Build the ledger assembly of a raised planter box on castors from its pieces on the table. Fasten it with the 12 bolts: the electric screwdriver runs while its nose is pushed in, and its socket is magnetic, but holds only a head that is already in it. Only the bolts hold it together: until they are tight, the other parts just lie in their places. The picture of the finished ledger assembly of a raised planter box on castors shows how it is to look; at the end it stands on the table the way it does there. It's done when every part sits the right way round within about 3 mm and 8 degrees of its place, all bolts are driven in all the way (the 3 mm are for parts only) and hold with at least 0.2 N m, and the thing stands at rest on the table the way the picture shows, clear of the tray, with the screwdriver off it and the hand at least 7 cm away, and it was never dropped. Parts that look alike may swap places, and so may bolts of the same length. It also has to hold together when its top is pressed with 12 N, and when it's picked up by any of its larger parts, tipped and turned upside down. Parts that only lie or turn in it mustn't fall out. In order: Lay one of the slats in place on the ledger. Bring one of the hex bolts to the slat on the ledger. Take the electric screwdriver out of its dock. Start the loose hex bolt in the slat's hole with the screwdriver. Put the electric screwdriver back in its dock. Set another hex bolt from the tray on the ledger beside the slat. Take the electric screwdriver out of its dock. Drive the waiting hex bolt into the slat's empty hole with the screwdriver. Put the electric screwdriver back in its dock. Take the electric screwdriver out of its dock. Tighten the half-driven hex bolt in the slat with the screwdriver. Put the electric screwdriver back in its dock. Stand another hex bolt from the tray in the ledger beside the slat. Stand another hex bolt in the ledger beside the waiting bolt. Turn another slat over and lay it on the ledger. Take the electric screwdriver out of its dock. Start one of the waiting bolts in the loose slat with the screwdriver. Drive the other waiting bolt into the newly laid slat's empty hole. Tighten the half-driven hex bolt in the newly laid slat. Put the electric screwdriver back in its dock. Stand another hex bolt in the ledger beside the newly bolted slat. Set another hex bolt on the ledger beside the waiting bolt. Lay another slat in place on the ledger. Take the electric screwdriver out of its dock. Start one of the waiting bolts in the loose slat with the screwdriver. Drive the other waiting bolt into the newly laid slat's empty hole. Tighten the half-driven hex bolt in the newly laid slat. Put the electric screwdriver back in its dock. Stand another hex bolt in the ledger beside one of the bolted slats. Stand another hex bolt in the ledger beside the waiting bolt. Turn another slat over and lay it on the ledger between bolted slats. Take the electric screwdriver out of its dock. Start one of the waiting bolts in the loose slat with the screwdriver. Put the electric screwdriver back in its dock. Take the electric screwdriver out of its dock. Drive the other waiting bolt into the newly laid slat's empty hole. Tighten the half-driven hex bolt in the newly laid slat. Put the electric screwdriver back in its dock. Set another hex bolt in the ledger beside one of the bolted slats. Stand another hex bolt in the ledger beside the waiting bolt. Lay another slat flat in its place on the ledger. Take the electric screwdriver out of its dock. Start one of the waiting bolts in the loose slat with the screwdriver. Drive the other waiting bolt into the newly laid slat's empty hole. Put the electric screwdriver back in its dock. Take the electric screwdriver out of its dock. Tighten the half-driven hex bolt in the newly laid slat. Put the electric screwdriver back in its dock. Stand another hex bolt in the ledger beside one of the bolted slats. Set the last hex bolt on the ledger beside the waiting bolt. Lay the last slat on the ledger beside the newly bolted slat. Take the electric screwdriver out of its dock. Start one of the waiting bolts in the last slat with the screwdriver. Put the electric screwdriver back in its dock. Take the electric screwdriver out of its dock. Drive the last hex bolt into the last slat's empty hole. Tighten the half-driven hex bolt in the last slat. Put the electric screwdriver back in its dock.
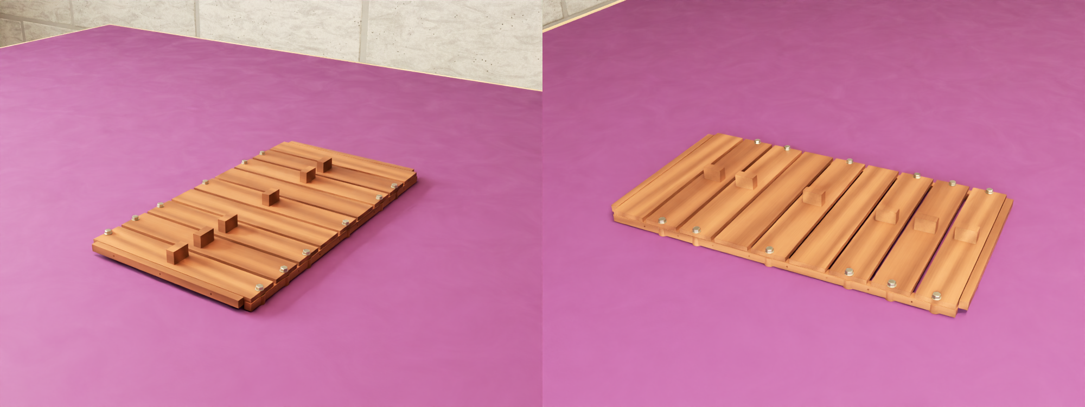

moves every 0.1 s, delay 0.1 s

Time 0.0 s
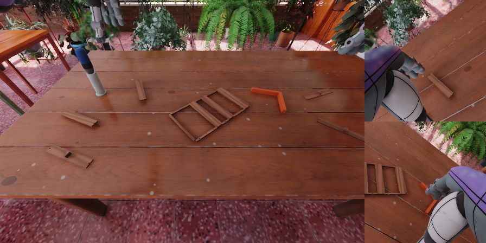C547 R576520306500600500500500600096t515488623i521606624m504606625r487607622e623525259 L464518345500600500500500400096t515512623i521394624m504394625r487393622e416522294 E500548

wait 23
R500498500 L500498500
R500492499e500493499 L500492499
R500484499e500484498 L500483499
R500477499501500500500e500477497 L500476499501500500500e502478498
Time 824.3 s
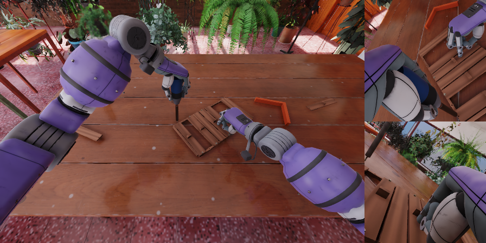C550 R541608347473584547458446573000t521544581i518547624m506544575r490540566e606577245 L498575349497600500413497451027t515473624i521431625m504432624r488435621e431560293 E500550

L500504499
L501504499
L500504500
L500499500t503471489
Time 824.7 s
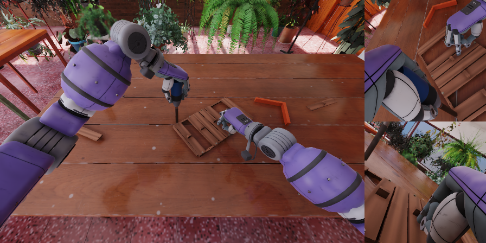C550 R541608347473584547458446573000t521544581i518547624m506544575r490540566e606577245 L498577349497600500413497451027t515473624i521431625m504432624r488435621e431561292 E500550

hold
hold
hold
hold
hold
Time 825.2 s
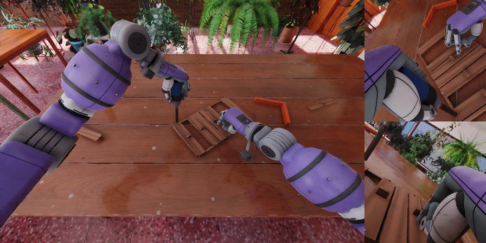C550 R541608347473584547458446573000t521544581i518547624m506544575r490540566e606577245 L498577349497600499413497451027t515473624i521431625m504432624r488435621e431561292 E500550

hold
hold
hold
L500498500
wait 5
L500500501
L500501501
L500502500
L500502499
hold
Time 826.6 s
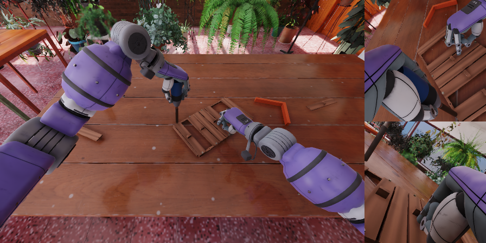C550 R541608347473584547458446573000t521544581i518547624m506544575r490540566e606577245 L498577349497600499413497451027t515473624i521431625m504432624r488435621e431561292 E500550

L500501500
hold
L499501500
L500501499
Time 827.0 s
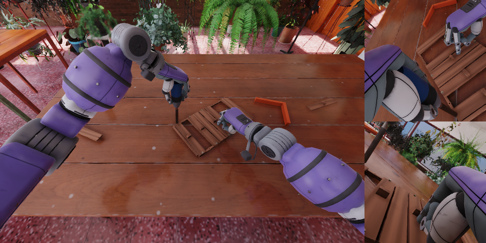C550 R541608347473584547458446573000t521544581i518547624m506544575r490540566e606577245 L498578349497600499413497451027t515473624i521431625m504432624r488435621e431561292 E500550

L500499500
L500499500
hold
hold
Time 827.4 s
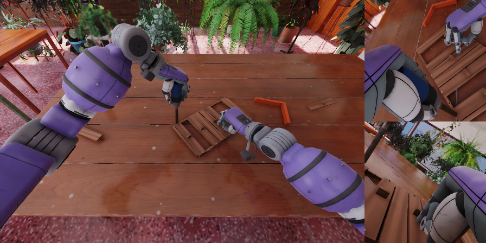C550 R541608347473584547458446573000t521544581i518547624m506544575r490540566e606577245 L497578349497600499413497451027t515473624i521431625m504432624r488435621e431561292 E500550

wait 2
Li500518495
hold
L500498499
hold
Lt504471489
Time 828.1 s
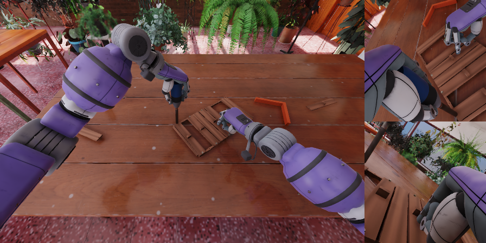C550 R541608347473584547458446573000t521544581i518547624m506544575r490540566e606577245 L497578349497600500413497451027t515473624i522431625m504432624r488435621e431561292 E500550

L500498500
L499498500
hold
L499499499
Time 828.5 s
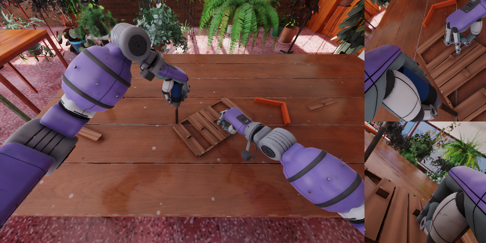C550 R541608347473584547458446573000t521544581i518547624m506544575r490540566e606577245 L497578349497600500413497451027t516473624i522431625m504432624r488435621e431561292 E500550

hold
hold
L500500500
L500501500
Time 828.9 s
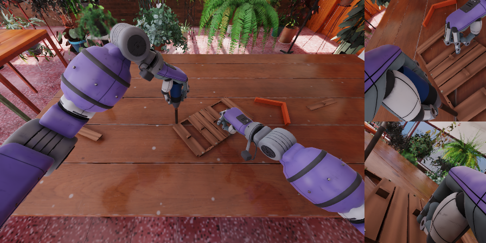C550 R541608347473584547458446573000t521544581i518547624m506544575r490540566e606577245 L497578349497600500413497451027t516473624i522431625m504432624r488435621e430561292 E500550

L500502500
L500499500
hold
hold
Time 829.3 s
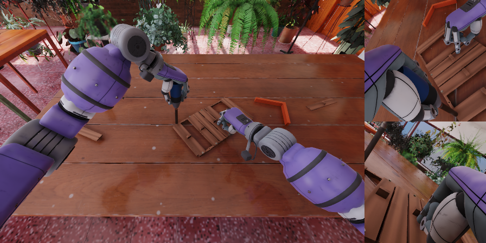C550 R541608347473584547458446573000t521544581i518547624m506544575r490540566e606577245 L497578349497600500413497451027t516473624i522431625m504432624r488435621e430562292 E500550

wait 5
L500498500
hold
L500497500
L500498500
hold
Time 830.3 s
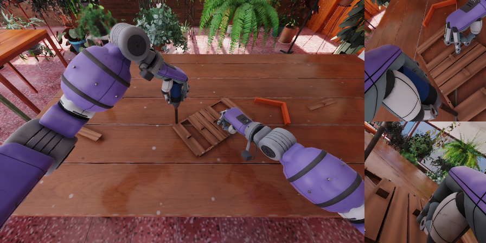C550 R541608347473584547458446573000t521544581i518547624m506544575r490540566e606577245 L497578349497600499413497451027t516473624i522431625m504432624r488435621e430561292 E500550

hold
L500500500
hold
L500501500
L500501500
L500501500
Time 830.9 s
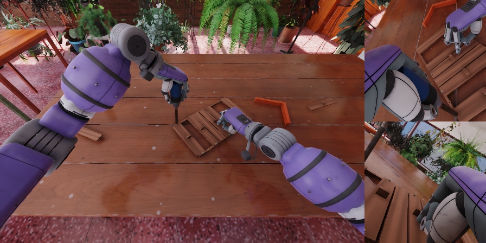C550 R541608347473584547458446573000t521544581i518547624m506544575r490540566e606577245 L497578349497600500413497451027t516473624i522431625m504432624r488435621e430561292 E500550

L500499500
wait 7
L500498500
hold
L499498501
hold
hold
hold
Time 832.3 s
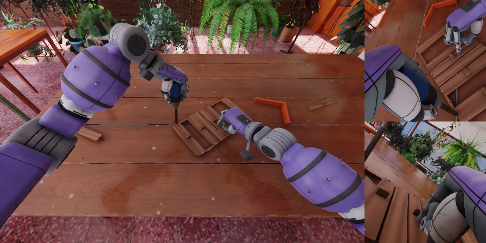C550 R541608347473584547458446573000t521544581i518547624m506544575r490540566e606577245 L497578349497600499413497451027t516473624i522431625m504432624r488435621e430561292 E500550

L500500500
L500501499
L500502499
L500499500
hold
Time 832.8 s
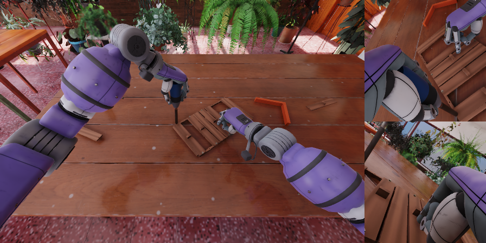C550 R541608347473584547458446573000t521544581i518547624m506544575r490540566e606577245 L497578349497600500413497451027t516473624i522431625m504432624r488435621e430562292 E500550

hold
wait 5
L500498500
L501497500
hold
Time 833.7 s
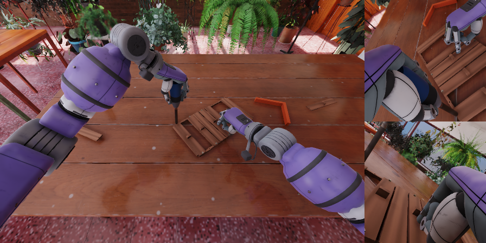C550 R541608347473584547458446573000t521544581i518547624m506544575r490540566e606577245 L497578349497600499413497451027t516473624i522431625m504432624r488435621e430561292 E500550

L500498500
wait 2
L500500500
L500501500
L500502500
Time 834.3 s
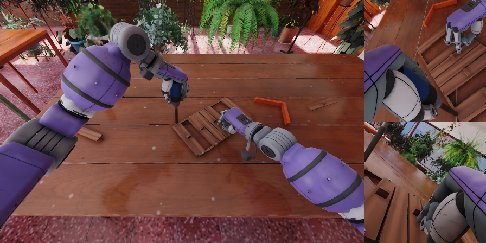C550 R541608347473584547458446573000t521544581i518547624m506544575r490540566e606577245 L497578349497600499413497451027t516473624i522431625m504432624r488435621e430561292 E500550

L500502500
L500502500
L500499500
Li498518494
hold
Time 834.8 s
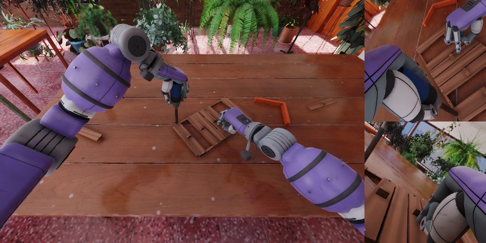C550 R541608347473584547458446573000t521544581i518547624m506544575r490540566e606577245 L497578349497600499413497451027t516473624i522431625m504432624r488435621e431561292 E500550

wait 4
Lt502471489
L500501500
L500503500
L499504500
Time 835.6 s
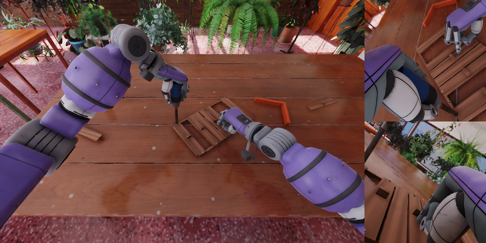C550 R541608347473584547458446573000t521544581i518547624m506544575r490540566e606577245 L497578349497600499413497451027t516473624i520431625m504432624r488435621e431562292 E500550

L499505500
hold
L500504500
L500504500
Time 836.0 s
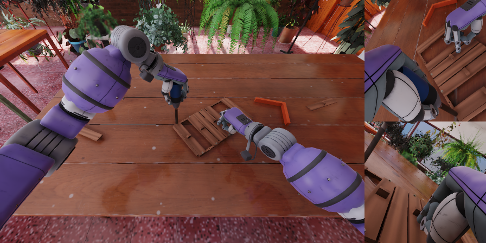C550 R541608347473584547458446573000t521544581i518547624m506544575r490540566e606577245 L497579349497600500413497451027t516473624i520431625m504432624r488435621e430562292 E500550

L500505500
L499505500
hold
hold
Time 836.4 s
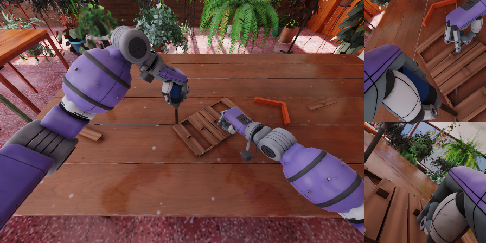C550 R541608347473584547458446573000t521544581i518547624m506544575r490540566e606577245 L497579349497600500413497451027t516473624i520431625m504432624r488435621e430562292 E500550

Lt501471490
hold
hold
Le502505498
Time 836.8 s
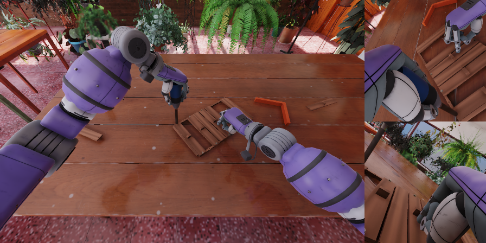C550 R541608347473584547458446573000t521544581i518547624m506544575r490540566e606577245 L497579349497600500413497451027t516473624i520431625m504432624r488435621e430562292 E500550

Lt502471489i500518495
R500501500
R500503500
R499506500
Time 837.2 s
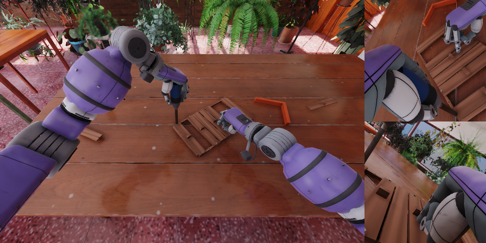C550 R541608346473584547458446573000t521544581i518547624m506544575r490540566e606577245 L497579349497600500413497451027t516473624i522431625m504432624r488435621e431563291 E500550

R499508501
R499507501
hold
hold
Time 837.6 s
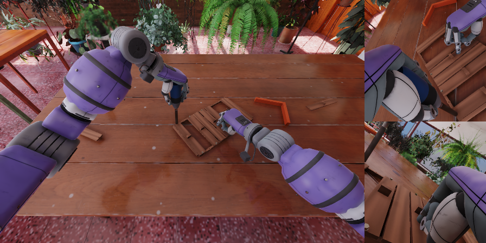C550 R541610347473583548458445572000t521544581i518547624m506544575r490540566e605578245 L497579349497600500413497451027t515473624i522431625m504432624r488435621e431563292 E500550

hold
Ri499502501
hold
hold
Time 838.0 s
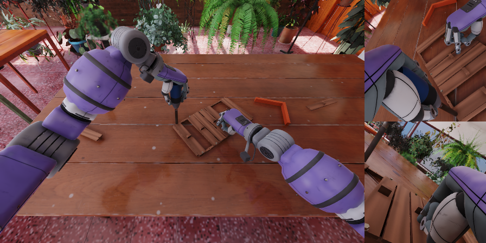C550 R541610347473583548458445572000t521544581i517547624m506544575r490540566e605578245 L497579349497600500413497451027t515473624i522431625m504432624r488435621e431563292 E500550

L500505501
Ri499500500 L499507501t503471489
L499508500
L499508500
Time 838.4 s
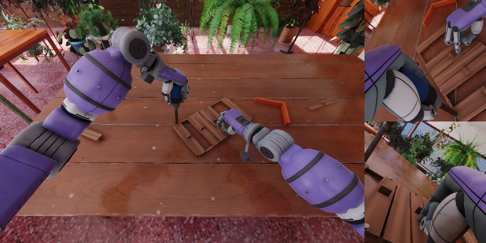C550 R541610347473583548458445572000t521544581i517548625m506544575r490540566e605578245 L497580349497600500413498451027t515473624i522431625m504432624r488435621e431563292 E500550

Ri500501500 L499509501
L499509501
L499510500
Ri499503501
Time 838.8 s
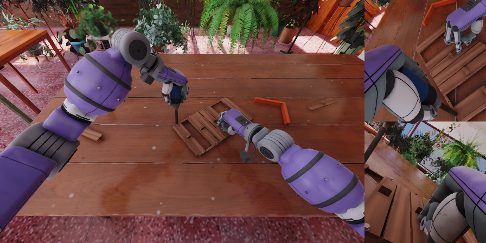C550 R541610347473583548458445572000t521544581i517547624m506544575r490540566e605578245 L497580349497600500413498451027t515473624i522431625m504432624r488435621e431563291 E500550

Ri499502501 L499510501
Ri499503501 L499510501
Ri500501500
L499511500
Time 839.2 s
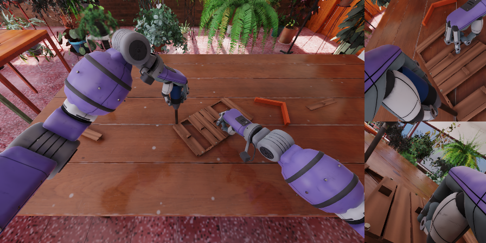C550 R541610347473583548458445572000t521544581i517548625m506544575r490540566e605578245 L497580350497600500413498451027t515473624i522431625m504432624r488435621e431563291 E500550

hold
Ri499503501 Lt504470489
Ri499504501
Ri499503501
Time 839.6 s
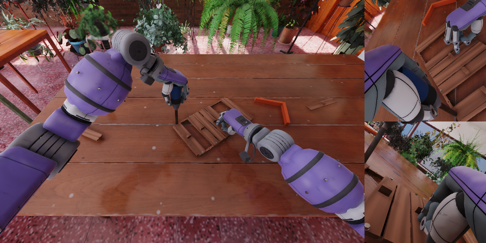C550 R541610347473583548458445572000t521544581i517549625m506544575r490540566e605578245 L497581349497600500413498451027t515473624i522431625m504432624r488435621e431564291 E500550

Ri499500500
Ri500498500
hold
Ri500497499 L499511501t500470489m501506498
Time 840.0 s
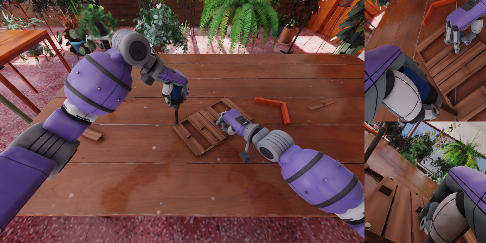C550 R541610347473583548458445572000t521544581i517551626m506544575r490540566e605578245 L497581350497600500413498450026t523473624i521431625m504435623r488435621e431564291 E500550

Ri501496499 Lt492471489m501503499
Ri501496499 Lt493470489i500517495m500502500
hold
Ri500495498
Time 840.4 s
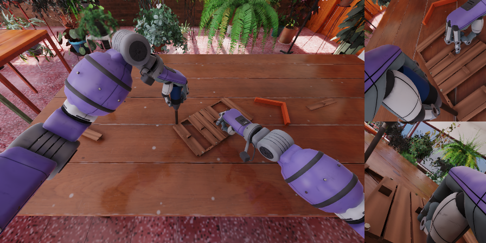C550 R541610347473583548458445572000t521544581i517550625m506544575r490540566e605578245 L497581350497600500413498450026t519474624i521431625m504433624r488435621e431564291 E500550

Lt500470488
hold
hold
L499510500
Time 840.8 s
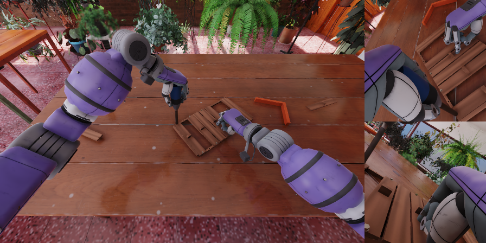C550 R541610347473583548458445572000t521544580i517548625m506544575r490540566e605578245 L497581349497600500413498451026t519474624i521431625m504433624r488435621e431563291 E500550

hold
hold
hold
hold
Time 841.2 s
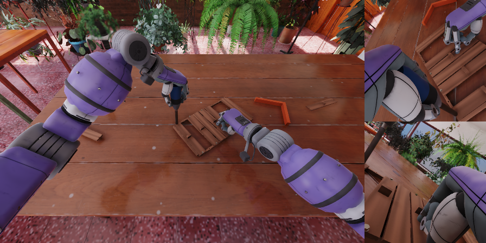C550 R541610347473583548458445572000t521544580i517548625m506544575r490540566e605578245 L497581349497600500413498451026t518474624i521431625m504433624r488435621e431564291 E500550

hold
hold
hold
Le506510495
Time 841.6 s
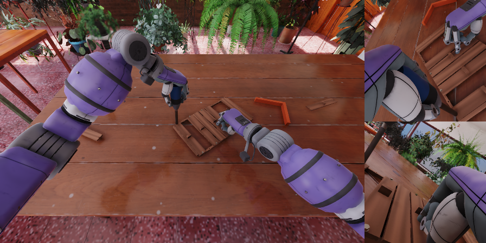C550 R541610347473583548458445572000t521544580i517548625m506544575r490540566e605578245 L497581349497600500413498451026t518474624i521431625m504433624r488435621e431564291 E500550

L499505500
L499499500500499500500
L494499497502500496500
L487502493505500491500
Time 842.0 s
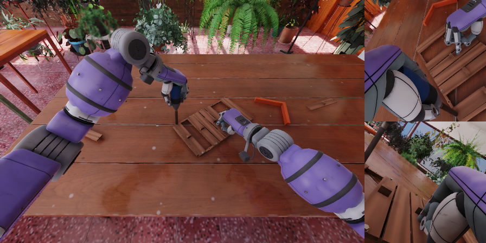C550 R541610347473583548458445572000t521544580i517548624m506544575r490540566e605578245 L497580349498600500413498450027t518474624i521431625m504433624r488435621e433565291 E500550

Ri500498499 L482504491508500487500
L480506489509500484500m501506498
L479508489509500484500
L479509489508500484500t501470489
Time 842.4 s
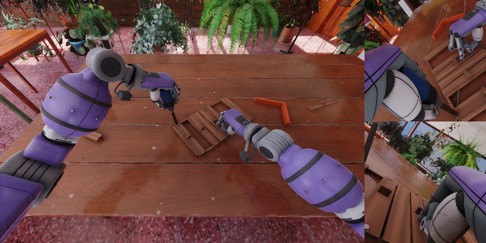C550 R541610347473583548458445572000t521544580i517548624m506544575r490540566e605578245 L491580346515598510415519451027t518473624i521431625m504433624r488435621e423573280 E500550

L481509490508500485500
L485509491507500488500
L491504495504500493500
Ri500499499 L497498499
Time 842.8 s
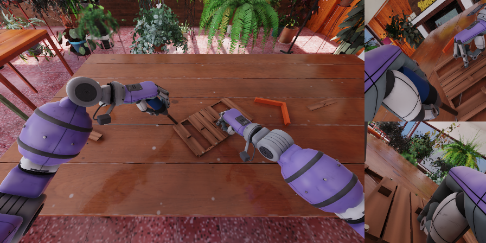C550 R541610347473583548458445572000t521544580i517548624m506544575r490540566e605578245 L484583342536591522421542455027t518473624i521431625m504433624r488435621e415580264 E500550

R501503499 L505491503497500504500
R501500499 L512485507494500510500
R501497499 L516481512493500514500
R501495499 L520478515492500516500t502470489
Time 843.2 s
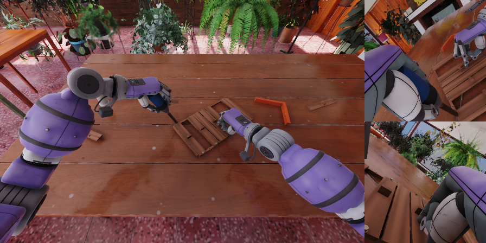C550 R541609347473584547458445573000t521544580i517546624m506544575r490540566e605578245 L486579343529594518418534453027t518474624i521431625m504433624r488435621e416578268 E500550

L521483514491500516500
R500498500i500501500 L520490511491500516500
L519495509492500515500
L516496508493500512500
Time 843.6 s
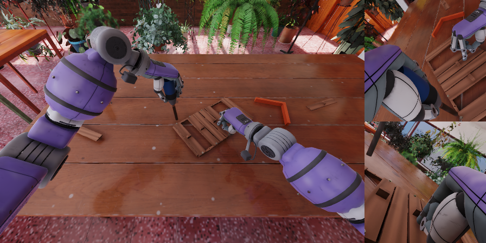C550 R541608347473584547458446573000t521544580i518545624m506544575r490540566e606578245 L494574348506600504413507451027t518473624i521431625m504433624r488435621e426566287 E500550

L510497505496500507500
L504498502499500503500t503470489
hold
hold
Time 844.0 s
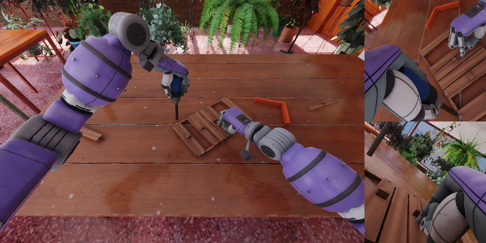C550 R541608347473584547458446573000t521544580i518545624m506544575r490540566e606578245 L497573350497600499413497450027t518473624i521431625m504433624r488435621e433560294 E500550

Ri500501500
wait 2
L502496497
Ri499503501 L505490493
L511486487
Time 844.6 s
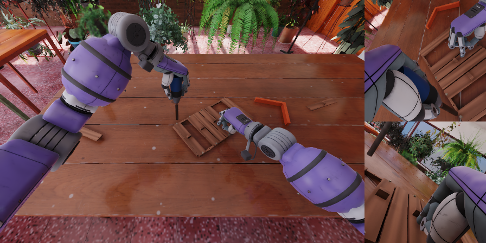C550 R541608347473584547458446573000t521544580i518545623m506544575r490540566e606577245 L497573350497600499413497450027t518473624i521430625m504433624r488435621e433560293 E500550

Ri500502501 L519486479
Ri500502501 L524492472
L526499468
L525505466500500500500
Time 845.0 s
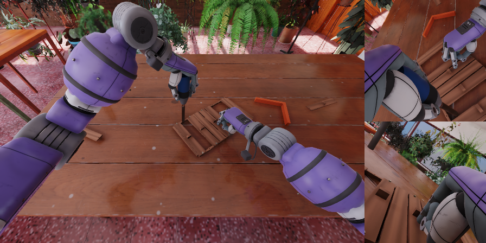C550 R541608347473584547458446573000t521544581i518547624m506544575r490540566e606577245 L505568341497600500413497450027t518473624i521430625m504433624r488435621e436560294 E500550

L524507465
L524507465
L523506465500500500500
L519505471
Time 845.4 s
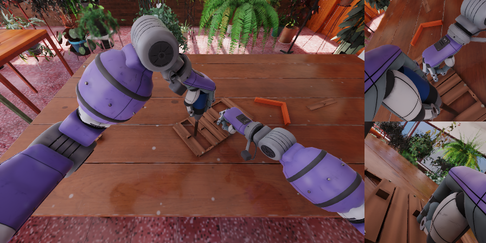C550 R541608347473584547458446573000t521544581i518547624m506544575r490540566e606577245 L516571326497600500413497450027t519473624i521430625m504433624r488435621e440565292 E500550

L513502479e505503499
L507501487
hold
hold
